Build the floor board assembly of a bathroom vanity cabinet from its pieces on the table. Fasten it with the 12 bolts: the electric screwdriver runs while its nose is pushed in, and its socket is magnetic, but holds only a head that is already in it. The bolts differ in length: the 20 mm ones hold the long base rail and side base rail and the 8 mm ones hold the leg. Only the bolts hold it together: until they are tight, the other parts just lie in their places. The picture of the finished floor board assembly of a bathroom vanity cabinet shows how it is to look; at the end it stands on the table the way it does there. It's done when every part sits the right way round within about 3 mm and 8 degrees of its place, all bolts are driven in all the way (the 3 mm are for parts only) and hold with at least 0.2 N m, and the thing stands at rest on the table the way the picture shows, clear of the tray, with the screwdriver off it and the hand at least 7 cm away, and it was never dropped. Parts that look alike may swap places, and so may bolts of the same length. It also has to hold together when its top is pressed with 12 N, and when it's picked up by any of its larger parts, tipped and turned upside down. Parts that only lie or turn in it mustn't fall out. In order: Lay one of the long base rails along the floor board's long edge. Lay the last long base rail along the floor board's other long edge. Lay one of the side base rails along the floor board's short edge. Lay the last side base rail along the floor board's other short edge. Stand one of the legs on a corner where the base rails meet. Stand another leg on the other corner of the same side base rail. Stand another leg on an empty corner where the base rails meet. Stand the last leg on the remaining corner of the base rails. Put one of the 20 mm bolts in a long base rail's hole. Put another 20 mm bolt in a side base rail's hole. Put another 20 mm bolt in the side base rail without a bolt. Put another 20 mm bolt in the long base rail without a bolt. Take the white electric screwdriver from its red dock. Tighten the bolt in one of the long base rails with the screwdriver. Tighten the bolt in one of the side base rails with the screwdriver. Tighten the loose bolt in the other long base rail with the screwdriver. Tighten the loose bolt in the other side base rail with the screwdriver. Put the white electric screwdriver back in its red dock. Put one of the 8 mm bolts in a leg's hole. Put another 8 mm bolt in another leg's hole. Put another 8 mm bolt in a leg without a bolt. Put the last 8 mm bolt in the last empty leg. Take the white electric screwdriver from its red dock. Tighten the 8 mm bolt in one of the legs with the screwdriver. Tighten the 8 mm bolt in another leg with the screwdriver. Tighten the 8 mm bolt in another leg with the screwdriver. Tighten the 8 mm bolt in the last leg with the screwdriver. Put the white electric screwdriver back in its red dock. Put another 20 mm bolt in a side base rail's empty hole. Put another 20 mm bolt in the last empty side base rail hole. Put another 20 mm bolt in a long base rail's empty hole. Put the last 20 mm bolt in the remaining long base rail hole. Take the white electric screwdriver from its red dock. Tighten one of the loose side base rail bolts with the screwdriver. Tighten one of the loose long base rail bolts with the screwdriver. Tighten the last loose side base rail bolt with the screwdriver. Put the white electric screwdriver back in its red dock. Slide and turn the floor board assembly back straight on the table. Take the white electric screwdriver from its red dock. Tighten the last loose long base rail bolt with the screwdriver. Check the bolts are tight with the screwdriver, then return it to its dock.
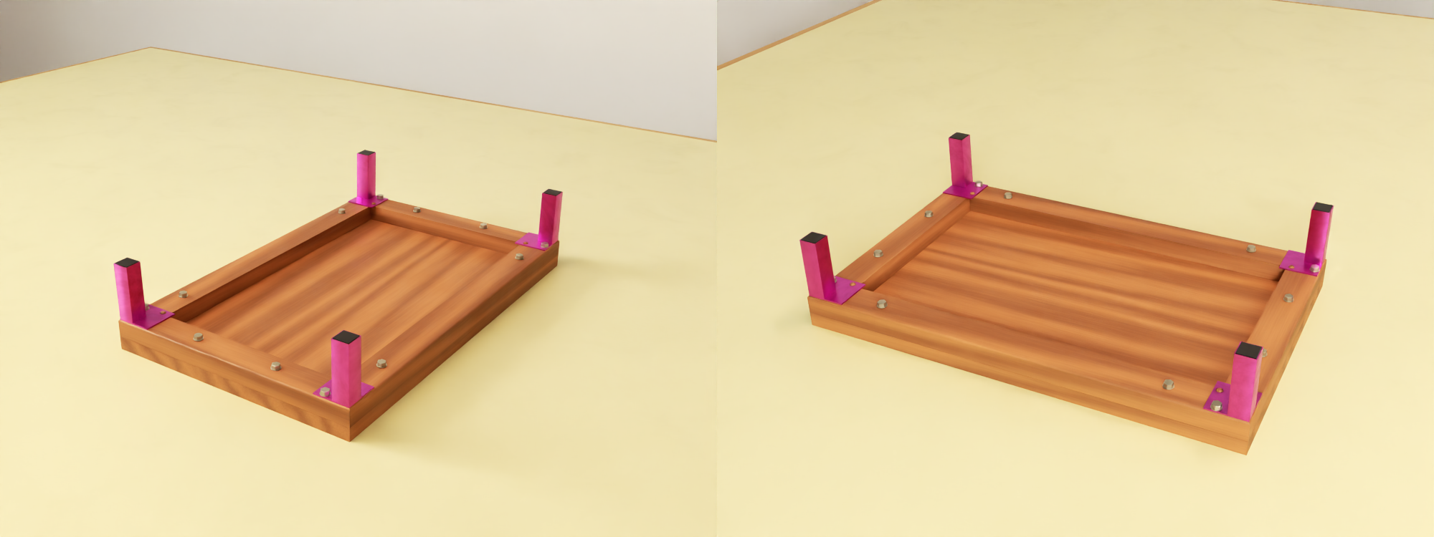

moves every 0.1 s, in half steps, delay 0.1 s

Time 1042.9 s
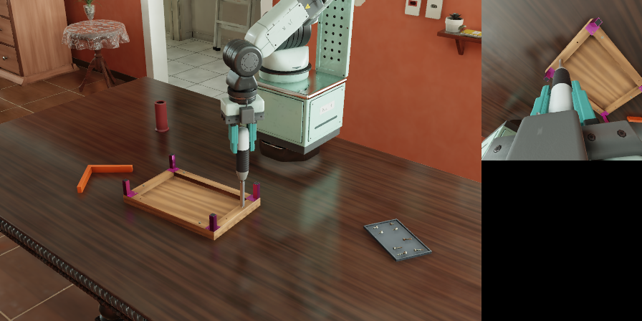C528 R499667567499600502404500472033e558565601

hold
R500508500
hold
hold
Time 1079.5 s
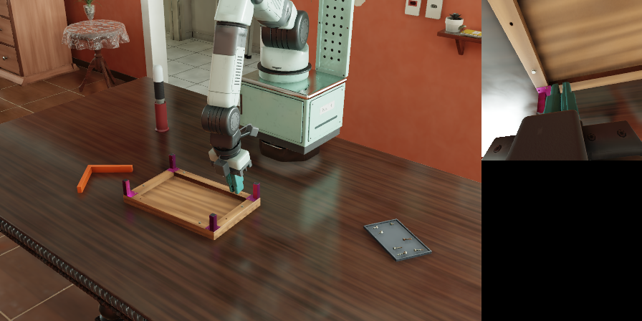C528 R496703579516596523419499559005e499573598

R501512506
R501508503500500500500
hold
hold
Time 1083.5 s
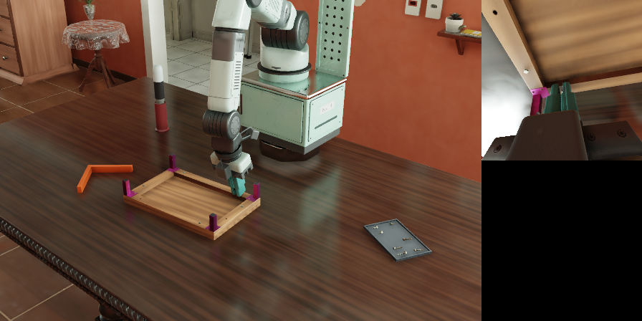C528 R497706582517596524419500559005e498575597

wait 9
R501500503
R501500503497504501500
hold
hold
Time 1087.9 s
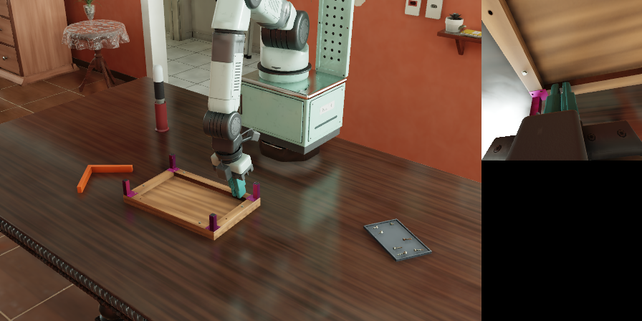C528 R497708582517596522420501560005e498575597

hold
hold
hold
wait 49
R501500498497496501500
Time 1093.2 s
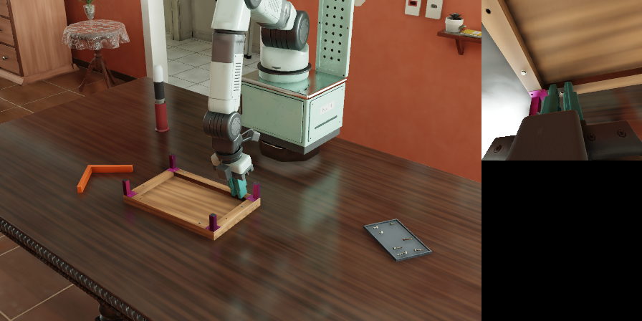C528 R497708583517596522420501560011e498575597

R501498498495490504500
R501498498491482506500
R501498498487476508500
R500500500485474509500
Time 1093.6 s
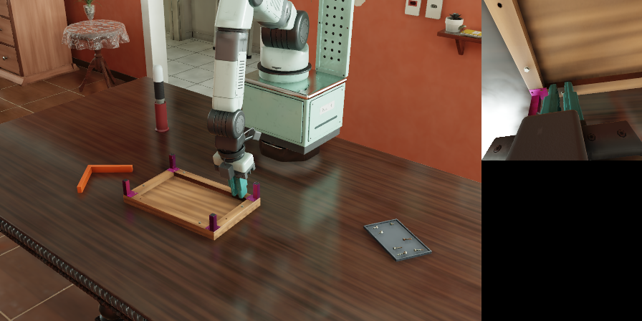C528 R498708582513597519415501552011e499574597

R501498498482472510500
R501498498482472510500
R502498497483472508500
R502500497484478506500
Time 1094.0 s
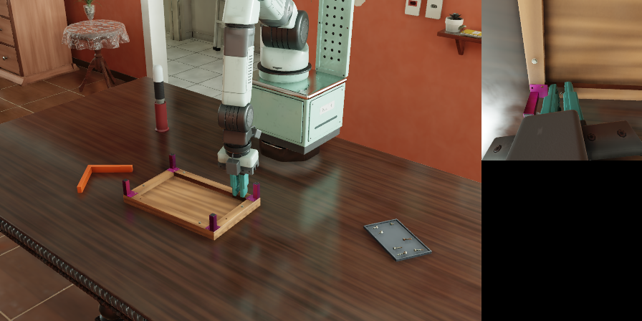C528 R498707582503600508406500535011e503571598

R502502497488482504500
R502504501492488502500
R500504500
hold
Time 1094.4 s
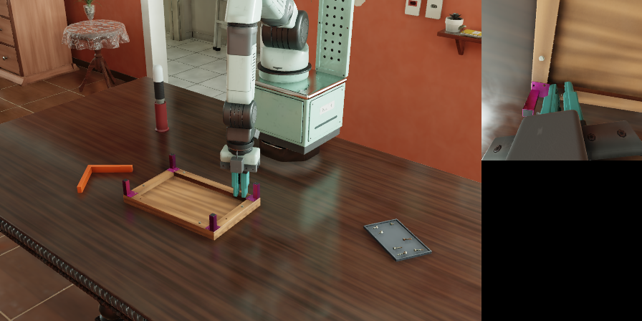C528 R498708582500600500403500523011e504570598

hold
R500500500500500500497
hold
hold
R500500500500500500497
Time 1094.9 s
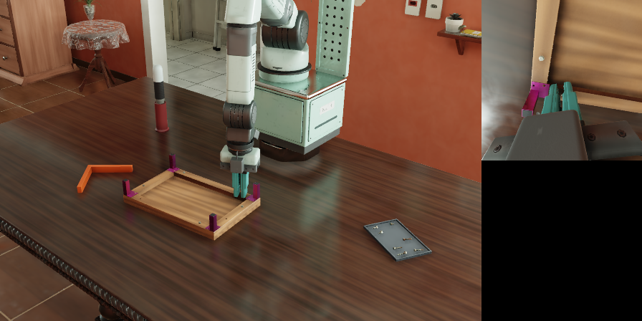C528 R498708582500600500403500523007e503570598

hold
hold
hold
hold
R500500500500500500506
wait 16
R500498500
R500496500
R500490500
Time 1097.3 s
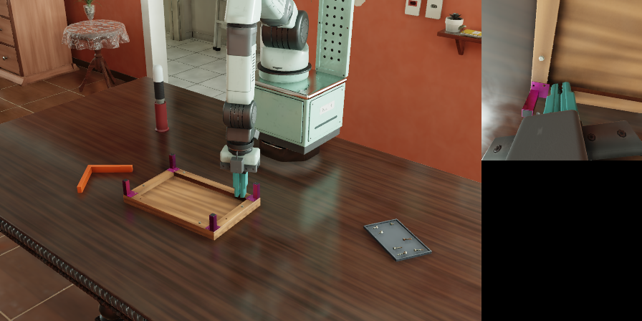C528 R498708582500600500403500523005e503570598

R500484500
R499484497
R499490494
R499494487502504501500
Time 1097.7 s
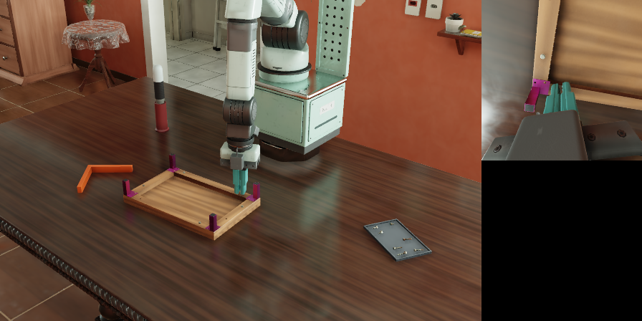C528 R498705582500600500403500523005e504567600

R499496476500506500500
R505498467500514500500
R510500466500522500500
R521498468500528500500
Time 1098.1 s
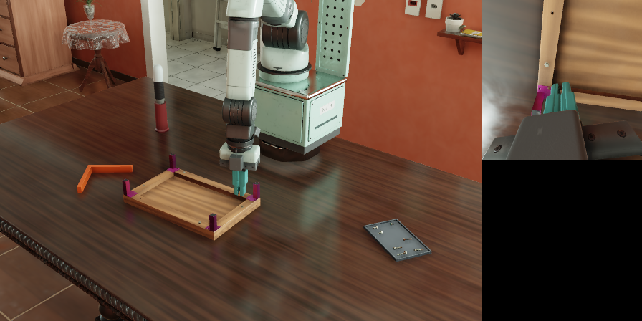C528 R498704577500600500404500528005e505568599

R529498471500534500500
R528498475500534500500
R524500482500530500500
R518500488500520500500
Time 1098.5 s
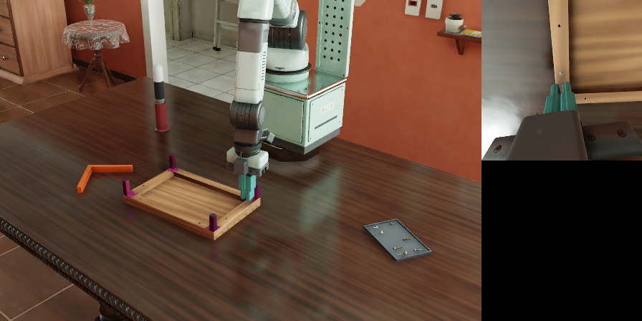C528 R503704571500600501413500549005e511569596

R510500492500512500500
R503500495
hold
hold
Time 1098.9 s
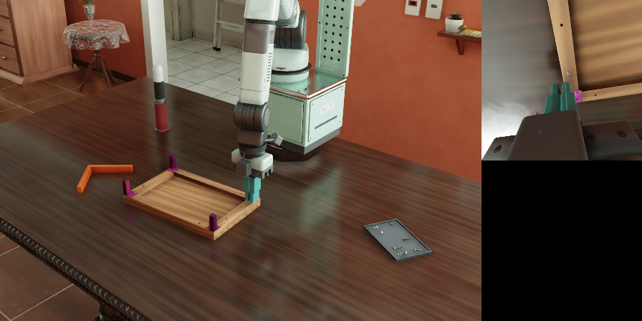C528 R506704569500600501419500558005e514569595

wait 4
R500500500500502500500
hold
hold
hold
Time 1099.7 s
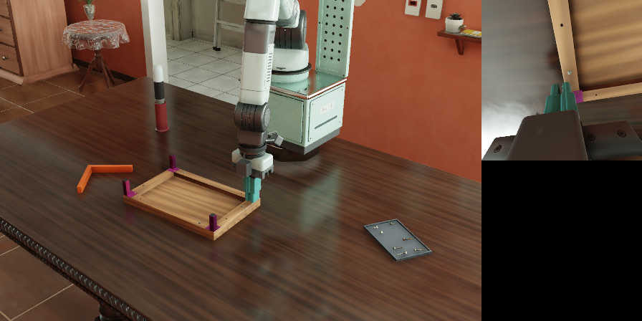C528 R506704569500600501419500559005e514569595

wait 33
R501500503500498500500
R501500506500496500500
R500502507500496500500
R500502507499496502500
R500502507
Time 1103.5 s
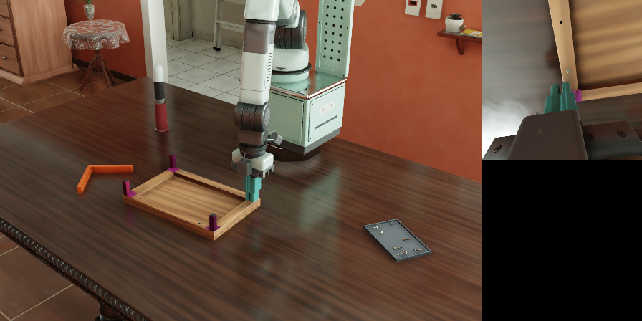C528 R506704570500600501418500557005e514569595

R500502507500496500500
R499502509500496500500
R501502510
R502502508499498502500
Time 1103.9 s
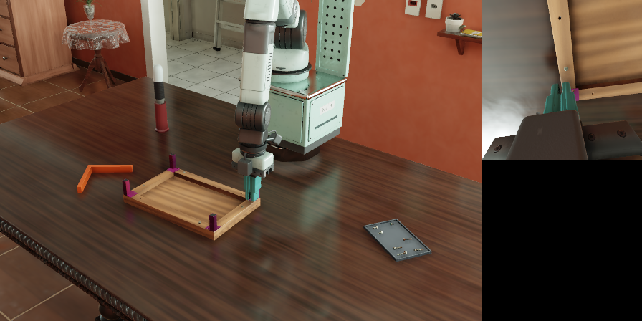C528 R506705572500600500416500555005e514569596

R501502506
R499502504500498500500
hold
hold
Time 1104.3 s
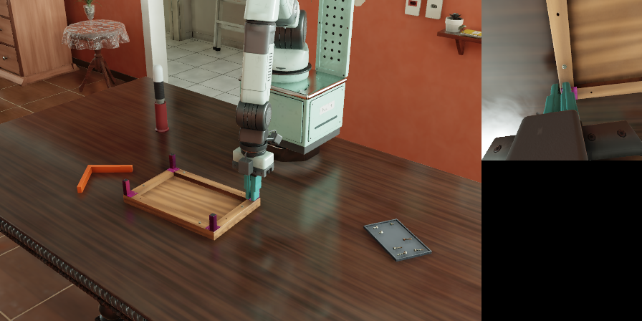C528 R506705573499600500416499554005e514569596

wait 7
R500500500500498500500
R500500500498496499500
R500500500498494499500
R500500500498494499500
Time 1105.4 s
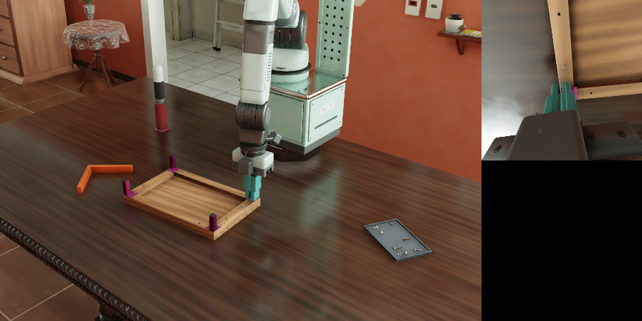C528 R506705573500600499415500552005e513569596

R501500498498496499500
hold
hold
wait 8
R499500502496504502500
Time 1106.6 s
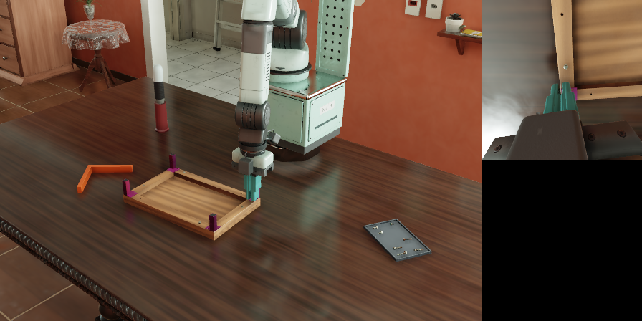C528 R506705573500600498413501550005e512568596

R499502502494506501500
hold
hold
hold
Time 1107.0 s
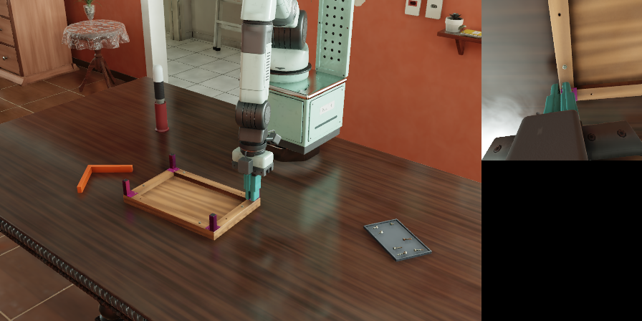C528 R506705573500600496415502552005e512568596

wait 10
R500502500
hold
R500502500
R500502500
hold
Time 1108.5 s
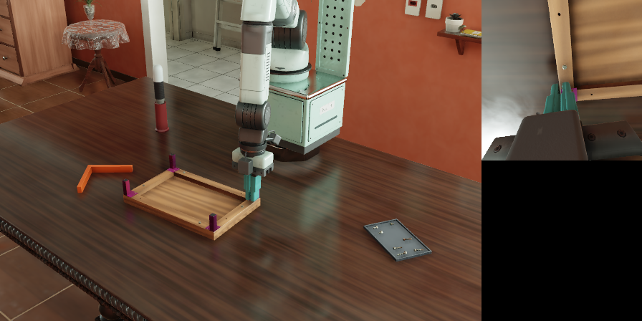C528 R506706573500600496415502552005e512569596

R500504500
hold
hold
R500502500
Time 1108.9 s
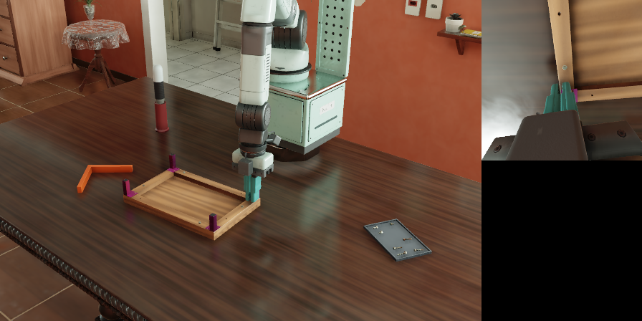C528 R506706573500600496415502552005e512569596

hold
R500504500
hold
R499504502
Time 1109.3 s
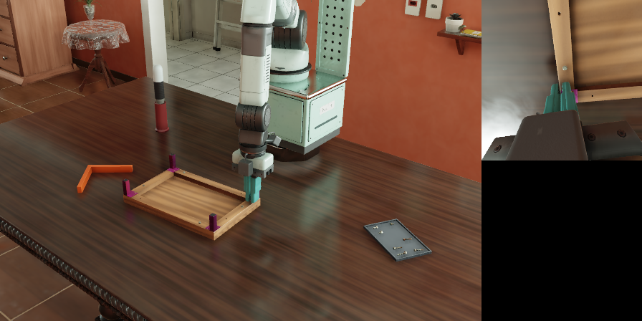C528 R506707573500600496415502552005e512569596

R500500500
hold
hold
hold
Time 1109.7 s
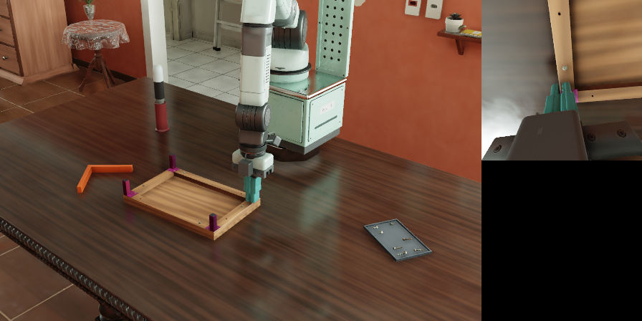C528 R506707573500600496415502552005e512570596

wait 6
R500500500500500500514
R500500500500500500506
hold
hold
hold
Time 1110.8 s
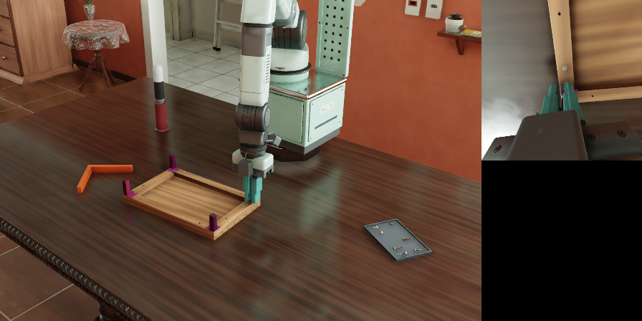C528 R506707573500600496415502552011e512570596

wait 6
R500496500
R500492500
R507490490
R514490478
R518488469
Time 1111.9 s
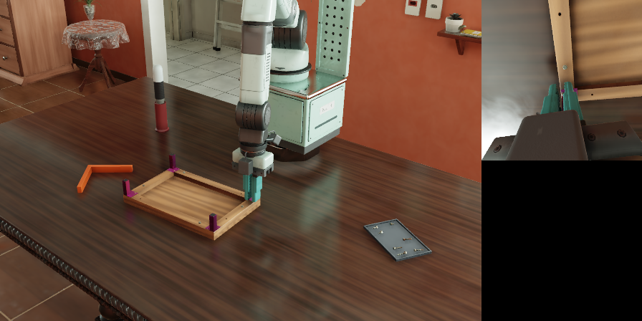C528 R506706572500600496415502552011e512569596

R516488468
R511492479
hold
hold
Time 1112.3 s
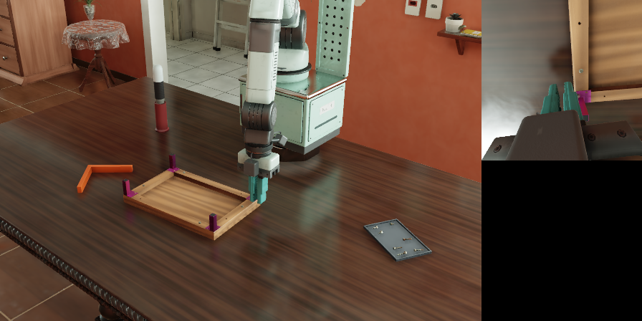C528 R509703567500600496415502552011e516568595

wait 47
R500498500
R500490500
R501482498
R505476496502502501500
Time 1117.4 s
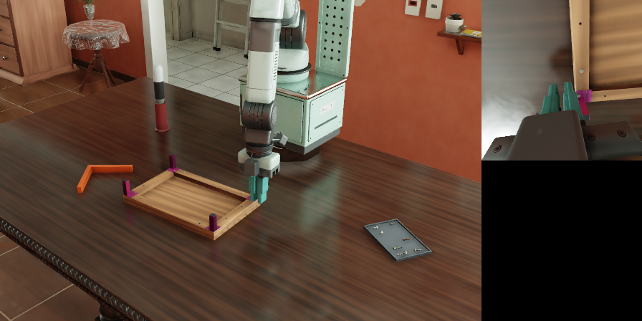C528 R510703567500600496415502552011e517568596

R514476493505504503500
R531482485508508505500
R549498477511514509500
R563516469513518516500
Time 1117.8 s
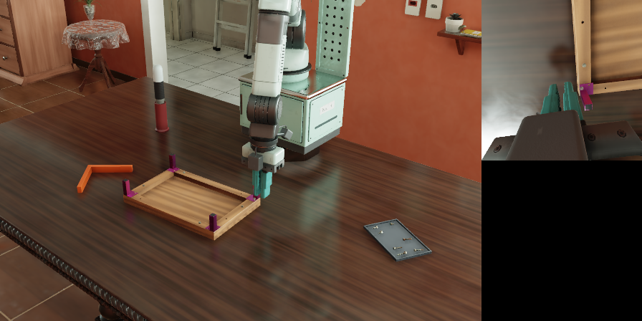C528 R513698565498600499416498555011e523565597

R572526466513520520500
R574528467510522525500
R570524469506522528500
R569520471502518530500
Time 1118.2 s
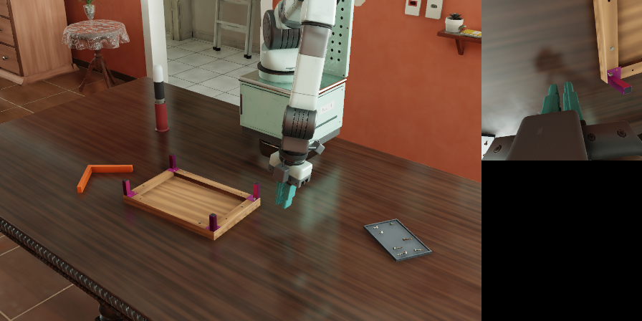C528 R527702558485598509426483565011e548574592

R565516471496516531503
R562510474492516531500
R562508474488514533500
R564504475484512532496
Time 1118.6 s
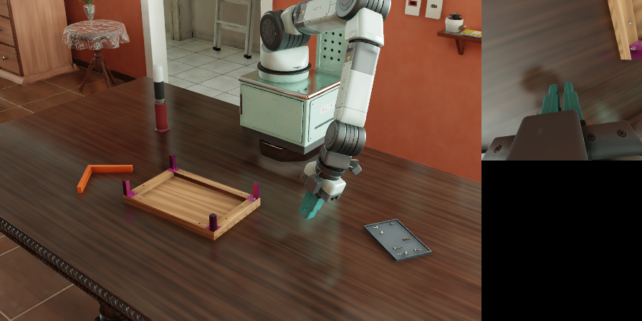C528 R541706552465593511441469574014e573587595

R565500478480512530500
R563496481477510528500
R564494482475508527500
R563490484473508523500
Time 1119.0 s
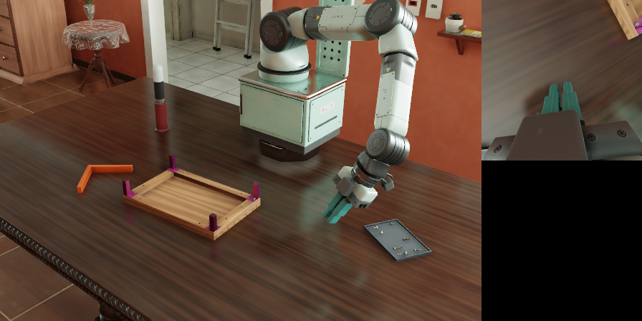C528 R554706548446584503455468583009e593600604

R566488486469506522500
R567488489468504520500
R568490492469504518500
R568490492467504517500
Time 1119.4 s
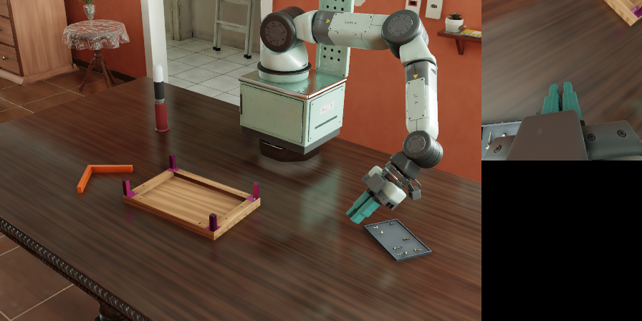C528 R568703545433574489463480591009e605611616

R562494493469502515500
R550502497473500511500
R536510500481500507500
R519518500491500503500
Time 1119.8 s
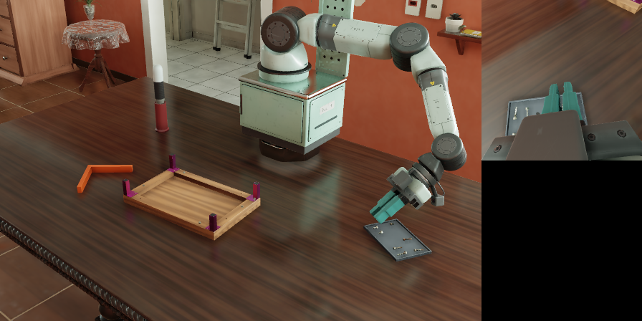C528 R581702543426563476466496594009e611622625

R509522501494500501500
R502520501
R502512501
R500506500
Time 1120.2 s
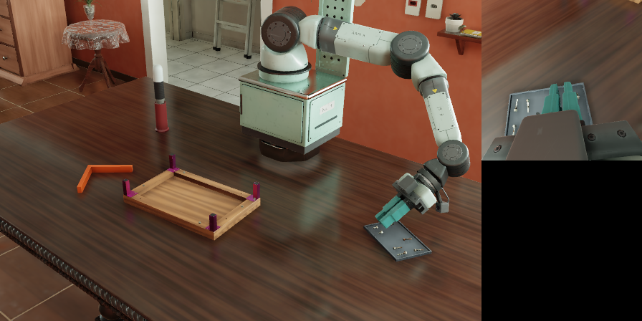C528 R583706544425560472466501594009e612627627

hold
hold
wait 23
R500502500
R500506500
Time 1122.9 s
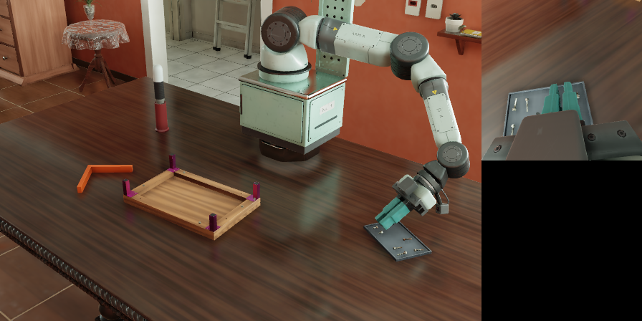C528 R583707544425560472466500594009e612627626

R500510500
R498514499
R498516499
R500514500
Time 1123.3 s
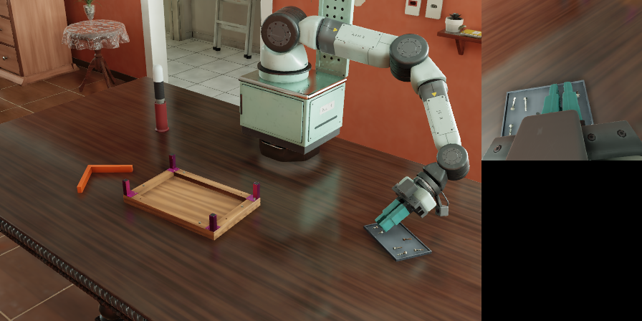C528 R583709544425560472466500594009e611629626

R500510500
R500506500
R500504500
hold
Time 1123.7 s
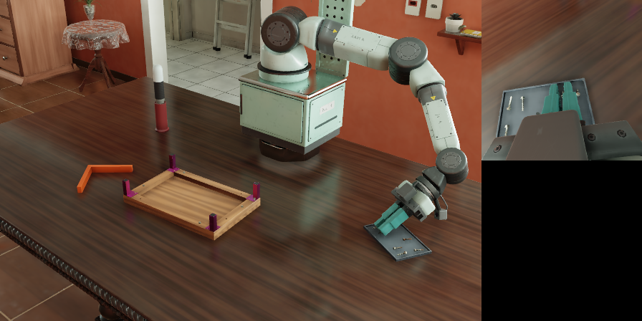C528 R583711543425560473466500594009e611630625

R500500500500500500497
hold
hold
hold
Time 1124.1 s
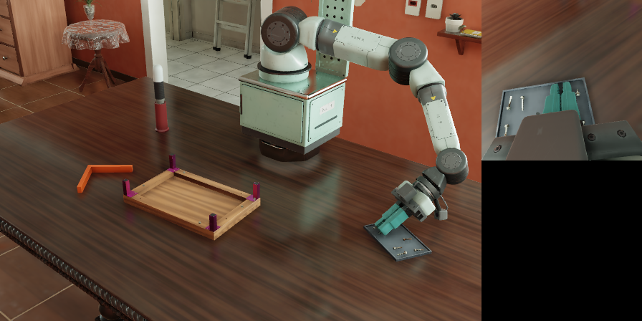C528 R583711544425560472466500594007e611631625

hold
R500500500500500500497
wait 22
R500498500
R500490500
R497482501501500498500
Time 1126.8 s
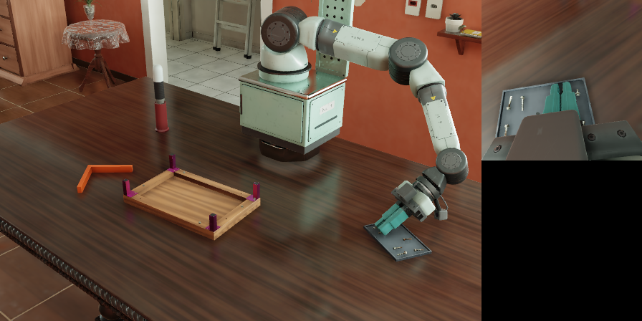C528 R583711544425560473466500594006e611630625

R489474502502502497500
R472474506503508492500
R457476508503512485500
R439484510506518480500
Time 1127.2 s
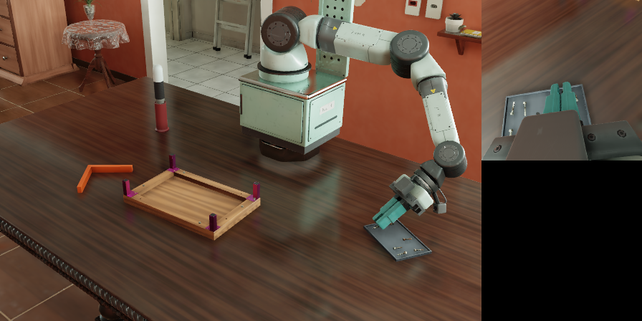C528 R581706544426563475468500595006e612624626

R425490513506520476500
R416496515506522473500
R414498518505524470500
R416498519505524470500
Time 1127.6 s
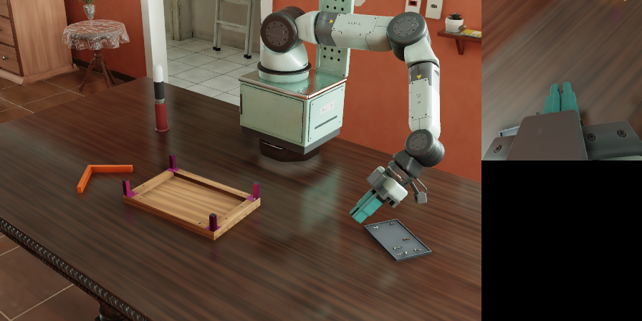C528 R566704546435575487481501598006e607610619

R416496519504524469500
R418496516502524471500
R415496514500524471500
R415496514498524470500
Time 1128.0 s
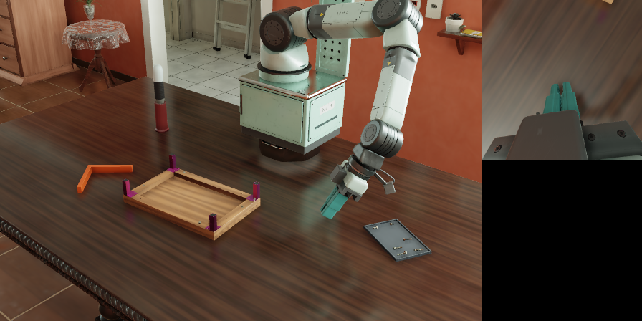C528 R548703550452588499498501600006e594596607

R419496514498524470500
R416496512498524470500
R420496512495522471500
R414494511494524470500
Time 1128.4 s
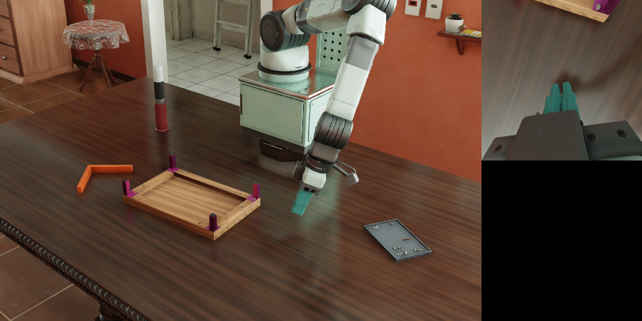C528 R531703553471596504515501599006e571583596

R417494510493524471500
R415494509493524471500
R416494507490522472500
R415494506490522472500
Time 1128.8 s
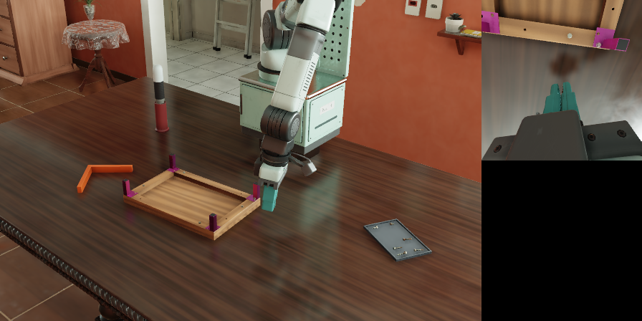C528 R513702555493600502532501595006e542575591

R414494508489524473500
R417492506487524472500e369494525
R423494505486522474500
R437502502487518480500
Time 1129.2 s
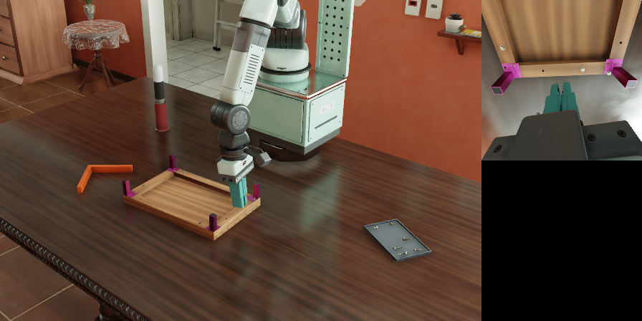C528 R496700557512599493548501588006e513572594

R451510499491516485500
R472518496493510488500
R489522495
R499522497498502499500
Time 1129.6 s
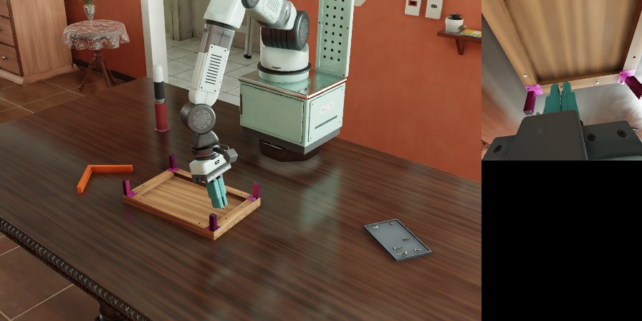C528 R485702557522596484557500582006e496575598

R505516496
R502510497
hold
hold
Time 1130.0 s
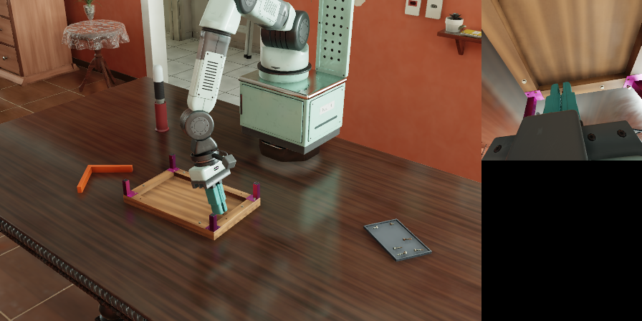C528 R486706556523596483558501581006e494578597

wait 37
R503502499
R505502496
R505502496
R505502496
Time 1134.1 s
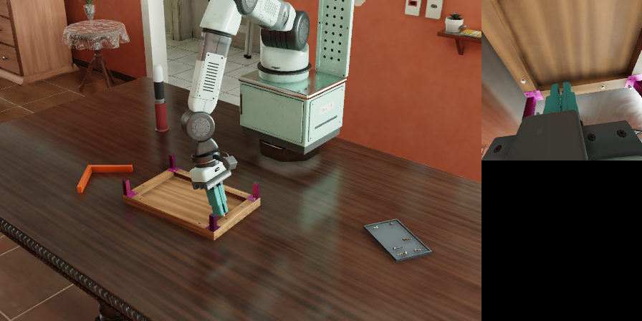C528 R486706556523596483558501582006e495578597

R505502496
R505502496
R505502496
hold
